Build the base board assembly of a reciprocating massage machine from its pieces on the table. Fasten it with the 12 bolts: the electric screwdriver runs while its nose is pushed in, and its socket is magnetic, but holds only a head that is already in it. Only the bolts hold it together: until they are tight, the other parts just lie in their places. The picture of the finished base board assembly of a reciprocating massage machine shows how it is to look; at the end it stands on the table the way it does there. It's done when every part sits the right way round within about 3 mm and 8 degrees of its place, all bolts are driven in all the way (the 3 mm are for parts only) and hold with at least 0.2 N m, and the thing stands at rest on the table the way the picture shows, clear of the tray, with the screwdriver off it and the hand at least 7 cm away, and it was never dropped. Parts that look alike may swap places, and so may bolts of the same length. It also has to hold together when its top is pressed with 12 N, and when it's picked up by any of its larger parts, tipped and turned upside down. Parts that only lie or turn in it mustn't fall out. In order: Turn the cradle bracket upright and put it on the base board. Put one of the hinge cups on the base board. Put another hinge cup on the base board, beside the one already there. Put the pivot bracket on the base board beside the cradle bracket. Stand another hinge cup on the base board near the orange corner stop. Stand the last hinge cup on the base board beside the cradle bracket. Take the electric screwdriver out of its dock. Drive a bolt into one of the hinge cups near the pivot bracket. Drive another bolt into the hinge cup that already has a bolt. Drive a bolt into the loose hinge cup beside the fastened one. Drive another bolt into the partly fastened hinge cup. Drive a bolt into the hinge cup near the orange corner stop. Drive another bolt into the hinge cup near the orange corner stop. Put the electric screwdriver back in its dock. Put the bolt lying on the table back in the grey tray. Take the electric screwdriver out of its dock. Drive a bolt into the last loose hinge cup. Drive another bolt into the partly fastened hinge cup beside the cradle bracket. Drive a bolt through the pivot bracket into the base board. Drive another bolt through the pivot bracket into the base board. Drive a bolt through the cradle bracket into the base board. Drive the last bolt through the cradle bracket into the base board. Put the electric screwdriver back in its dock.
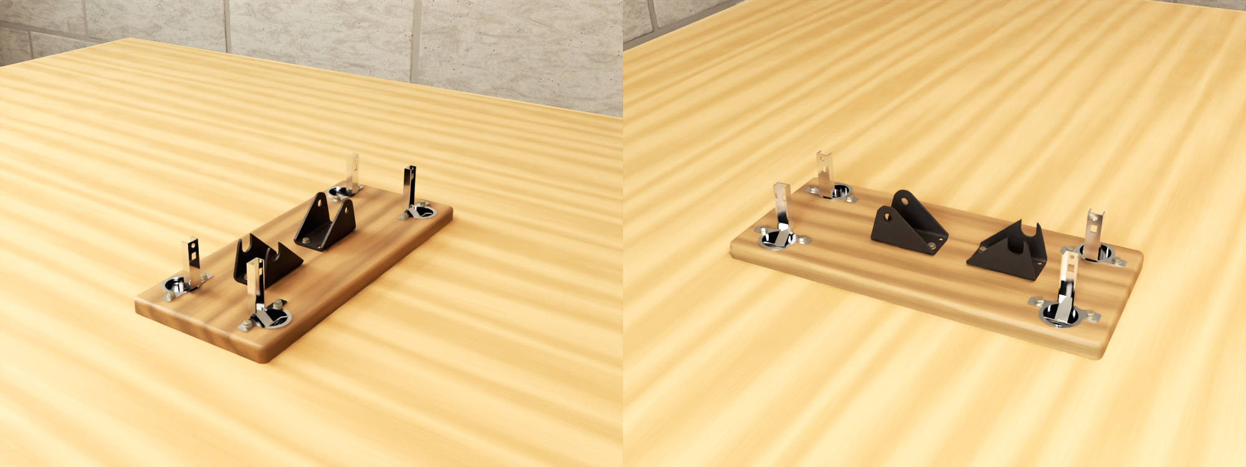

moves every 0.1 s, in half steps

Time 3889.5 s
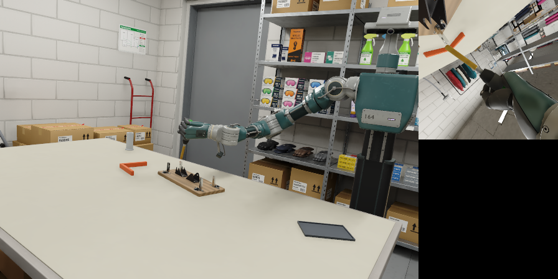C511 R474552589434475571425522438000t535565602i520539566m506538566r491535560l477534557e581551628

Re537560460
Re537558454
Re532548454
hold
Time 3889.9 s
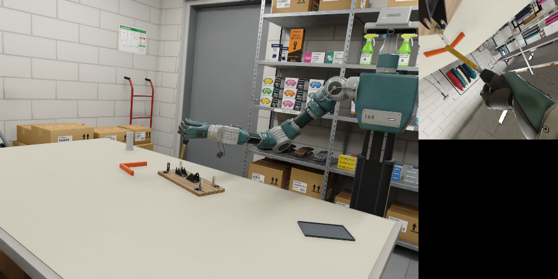C511 R474552589434475571425522438000t535565602i520539566m506538566r491535560l477534557e589563619

R503496501
hold
hold
hold
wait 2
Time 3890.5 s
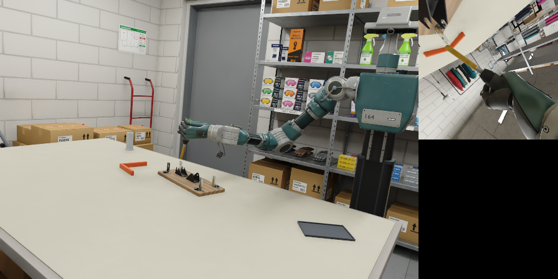C511 R474552589434474570425522438000t535565602i520539566m506538566r491535560l477534557e590564619

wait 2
Rr499508496
hold
R509492505496500500500
R516486513490500498500m500507493
R527476528482500493500
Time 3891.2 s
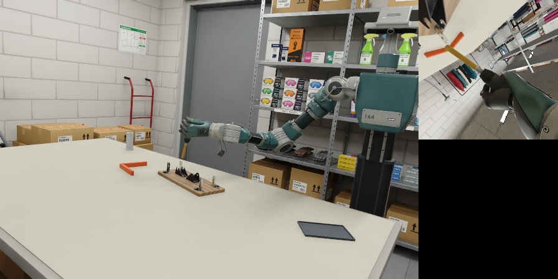C511 R476551591433479572425520436000t535565602i520539566m506538566r491535560l477534557e591564620

R540464544473500488500
R548458551469500487500
R551460554468502485500
R544466547471502488500
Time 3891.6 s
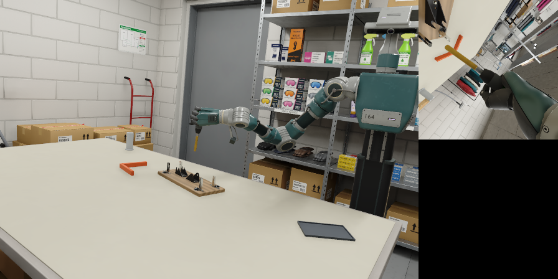C511 R486543602433502574427512433000t535565602i520539566m506538565r491535560l477534557e596563630

R531476532479500492500
R519488520489502494500i500508491
R510494509495502498500
Rm500508494
